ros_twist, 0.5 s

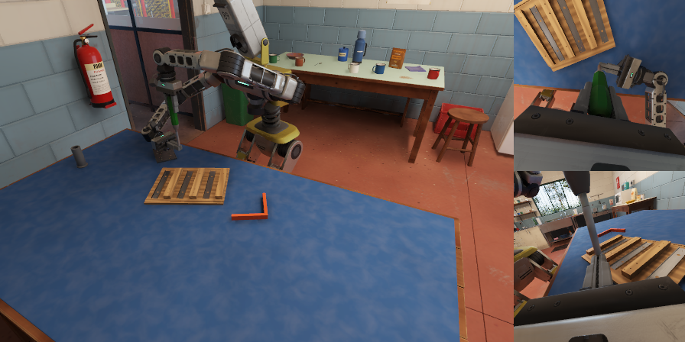R 408 -130 95, -17 98 -5, 99 17 0, 2. L 408 -121 283, 0 0 -100, 17 -98 0, 28. Base. Camera 977 959 734, -59 -60 -55, -71 70 -1

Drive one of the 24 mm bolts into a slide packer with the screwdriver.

right_twist: {linear: {x: 0.000, y: 0.000, z: 0.000}, angular: {x: 0.00, y: 0.00, z: 0.00}}
right_gripper: {position: 0.000}
left_twist: {linear: {x: -0.002, y: -0.004, z: 0.001}, angular: {x: 0.00, y: 0.00, z: 0.00}}
left_gripper: {position: 0.000}
cmd_vel: {linear: {x: 0.000, y: 0.000}, angular: {z: 0.000}}
